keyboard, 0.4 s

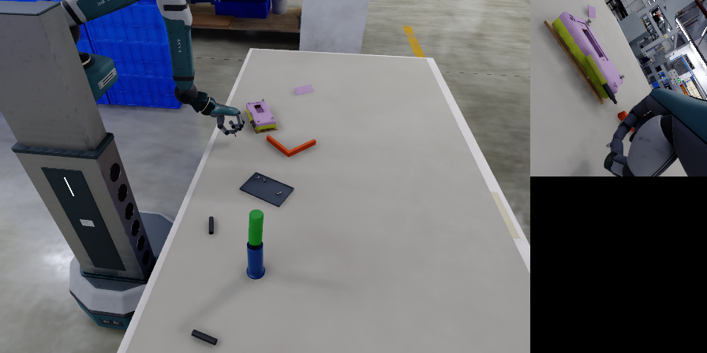R -109 754 1095, 26 95 -18, 92 -19 34, 0, tips 18 38 106, 19 52 108, 7 44 68. Base. Camera 1551, 0 66 75, 100 0 0

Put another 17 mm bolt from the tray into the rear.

> a1 r3 s1 i9 e10 j7
